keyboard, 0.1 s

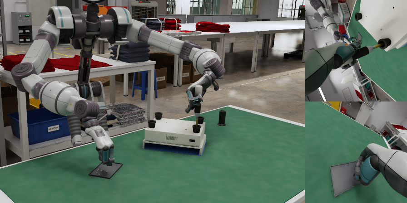R -179 682 1475, 6 100 3, 51 0 -86, 0, tips 24 50 133, 28 66 135, 9 55 85. L 235 461 1658, 13 45 -88, 98 -20 4, 0, tips 84 -118 98, 31 -52 101, 7 -52 91. Base. Camera 715, 1 26 97, 100 -3 0

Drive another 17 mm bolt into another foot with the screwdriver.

-
